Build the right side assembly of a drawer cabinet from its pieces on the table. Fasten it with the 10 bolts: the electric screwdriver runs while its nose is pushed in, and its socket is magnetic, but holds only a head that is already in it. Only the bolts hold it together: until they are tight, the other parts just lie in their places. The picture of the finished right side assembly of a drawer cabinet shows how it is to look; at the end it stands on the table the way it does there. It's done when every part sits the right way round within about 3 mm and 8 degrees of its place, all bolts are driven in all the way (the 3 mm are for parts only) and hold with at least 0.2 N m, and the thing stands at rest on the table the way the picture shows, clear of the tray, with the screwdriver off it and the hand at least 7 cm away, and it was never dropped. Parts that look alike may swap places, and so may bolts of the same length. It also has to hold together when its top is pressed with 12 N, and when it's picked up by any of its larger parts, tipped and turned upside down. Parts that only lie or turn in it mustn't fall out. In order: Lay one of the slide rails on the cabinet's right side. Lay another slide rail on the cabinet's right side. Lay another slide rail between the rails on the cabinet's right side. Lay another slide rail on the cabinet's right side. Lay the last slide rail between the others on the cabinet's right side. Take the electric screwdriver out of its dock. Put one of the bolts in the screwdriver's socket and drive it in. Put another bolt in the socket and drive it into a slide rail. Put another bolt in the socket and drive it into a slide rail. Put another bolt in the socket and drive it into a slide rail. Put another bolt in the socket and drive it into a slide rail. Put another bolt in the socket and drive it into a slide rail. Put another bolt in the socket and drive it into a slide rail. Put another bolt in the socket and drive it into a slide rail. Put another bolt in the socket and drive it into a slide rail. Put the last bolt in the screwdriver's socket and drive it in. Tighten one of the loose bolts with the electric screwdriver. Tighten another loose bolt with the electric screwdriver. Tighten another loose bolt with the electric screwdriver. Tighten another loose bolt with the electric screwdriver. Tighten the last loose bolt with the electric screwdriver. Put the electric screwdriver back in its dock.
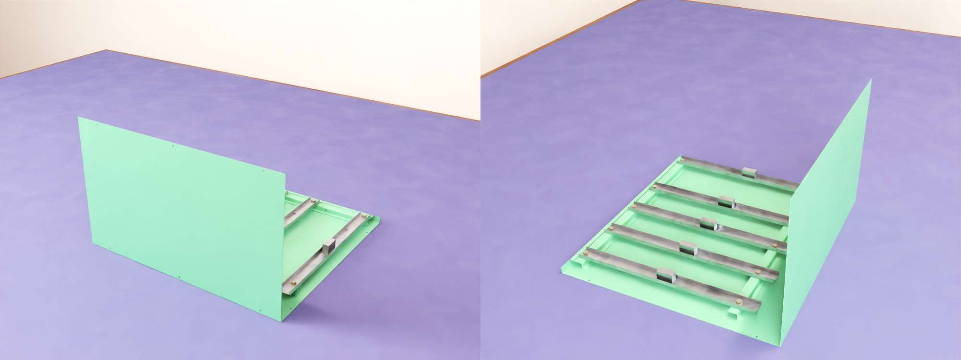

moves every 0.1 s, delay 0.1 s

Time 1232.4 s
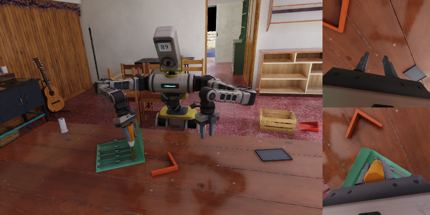C522 R456631472522597486449500414032e406581542 L549631468501600500587499549040e608596505

hold
hold
R501500500
hold
R501500500
R501500500
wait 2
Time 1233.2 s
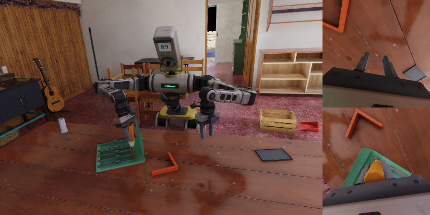C522 R456631473522597487449500414032e407581542 L549631468501600500587499549040e608596505

R501500500
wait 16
R501500500
hold
hold
hold
hold
hold
hold
Re499508499
hold
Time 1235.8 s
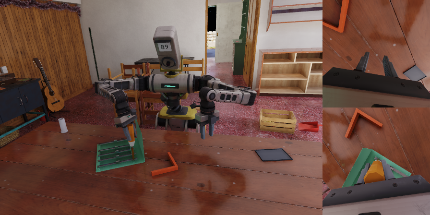C522 R456631473521597486449499414032e407582542 L549631468501600500587499549040e608596505

R501500500
hold
hold
hold
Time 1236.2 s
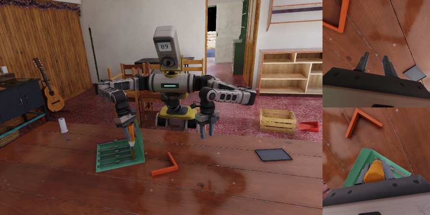C522 R456631473521597486449499414032e407582542 L549631468501600500587499549040e608596505

hold
hold
hold
hold
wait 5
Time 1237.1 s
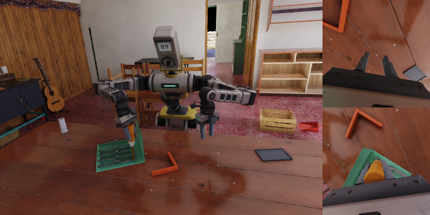C522 R456631473521597486449499414032e407582541 L549631468501600500587499549040e608596505

hold
hold
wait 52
R500501499
R499503499
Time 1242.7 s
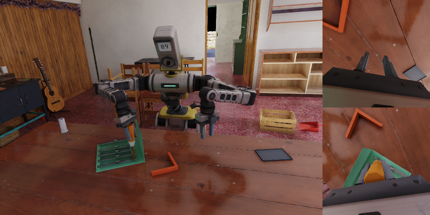C522 R456631473521597486449499414032e407582541 L549631468501600500587499549040e608596505

R499505499
R499506500
R500506500
hold
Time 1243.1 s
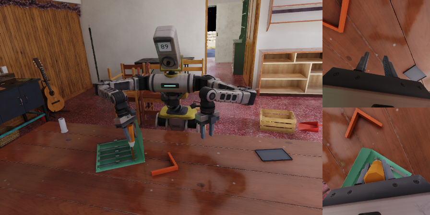C522 R456632473522597487449500414032e406583542 L549631468501600500587499549040e608596505

hold
hold
hold
R500505499
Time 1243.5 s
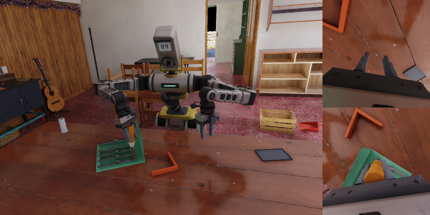C522 R456632473522597487449500414032e406583542 L549631468501600500587499549040e608596505

hold
hold
hold
R500505500
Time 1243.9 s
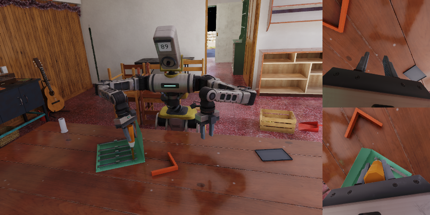C522 R456632472522597487449500414032e406583541 L549631468501600500587499549040e608596505

hold
hold
hold
hold
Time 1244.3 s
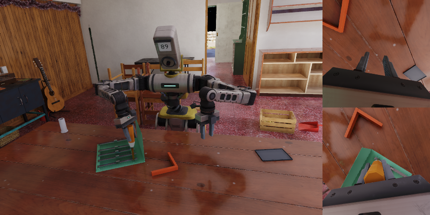C522 R456632473522597487449500414032e406583542 L549631468501600500587499549040e608596505

R500505500
hold
R500505499
R500505499
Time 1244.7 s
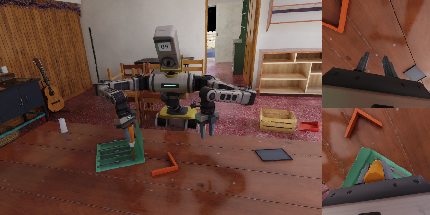C522 R456632473522597486449499414032e406583542 L549631468501600500587499549040e608596505

hold
hold
hold
R500505499
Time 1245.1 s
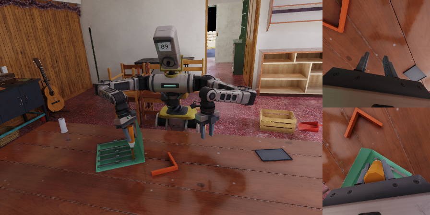C522 R456633473522597487449500414032e406583541 L549631468501600500587499549040e608596505

hold
hold
hold
hold
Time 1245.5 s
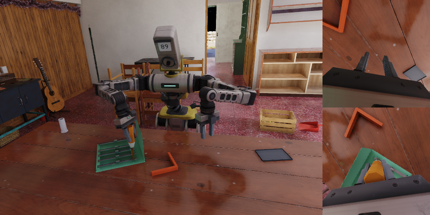C522 R456633473522597487450500414032e406583541 L549631468501600500587499549040e608596505

R500501500
R500498500
R500498500
hold
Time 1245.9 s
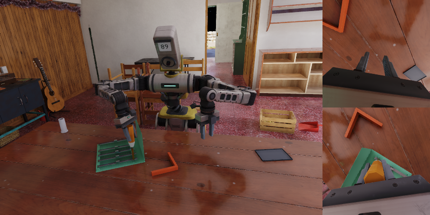C522 R456632473522597487449500414032e406583542 L549631468501600500587499549040e608596505

hold
hold
hold
hold
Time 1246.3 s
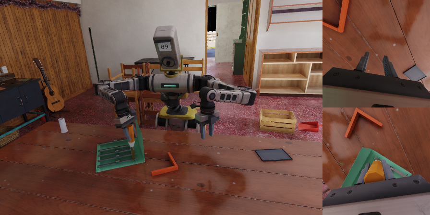C522 R456632473522597487449500414032e406583542 L549631468501600500587499549040e608596505

hold
hold
hold
hold
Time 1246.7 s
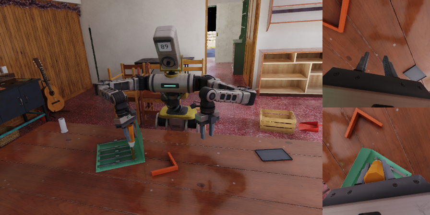C522 R456632473522597487449500414032e406583542 L549631468501600500587499549040e608596505

hold
hold
hold
hold
